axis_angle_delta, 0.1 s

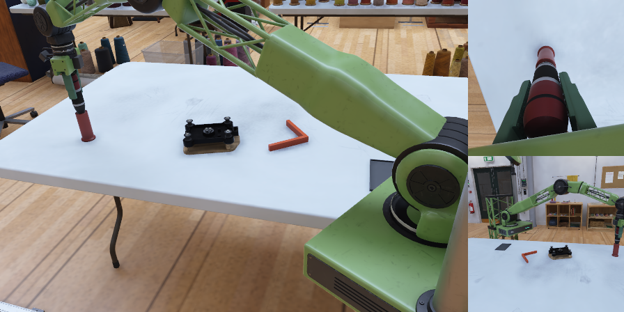R 1117 225 157, 0 1 -100, 70 -71 -1, 38. Base. Camera -161 654 653, 66 -55 -52, -67 -74 -7

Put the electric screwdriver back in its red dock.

position: 0.0 0.0 -0.1; rotation: 0.11 -0.99 0.00 0.5; gripper: 5.8
